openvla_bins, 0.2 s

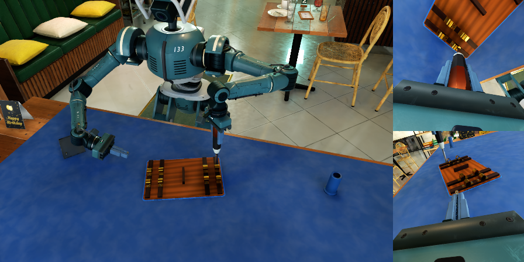R -295 97 1203, 94 35 1, -23 61 -76, 2. L 79 27 1111, 3 76 64, -50 -55 67, 31. Base. Camera 1663, -3 -76 -64

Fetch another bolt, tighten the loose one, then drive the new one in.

128 128 128 128 128 128 0 128 130 130 128 128 128 0 128 128 128
